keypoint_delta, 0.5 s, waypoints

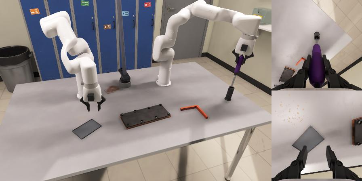R -234 686 891, 0 100 0, 100 0 7, 50. L 715 495 1183, 1 100 0, 82 -1 -57, 30. Camera 816, 1 54 84, 100 -2 0

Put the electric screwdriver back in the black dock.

R501500500499499500499500500 L506504503476499518525499483
